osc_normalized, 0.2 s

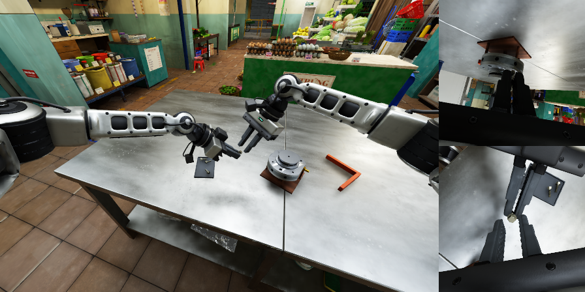R 521 -83 162, -8 47 -88, 79 57 23, 20. L 516 -54 131, 13 -76 -64, 98 17 -1, 5. Base. Head 0 40. Camera 125 0 495, 77 0 -64, 0 -100 0

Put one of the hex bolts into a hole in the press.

[-0.006, 0.026, -0.057, 0.001, 0.019, -0.014, 0.66, 0.000, 0.000, 0.000, 0.000, 0.000, 0.000, 0.99, 0.000, 0.000, 0.000, 0.000, 0.000]
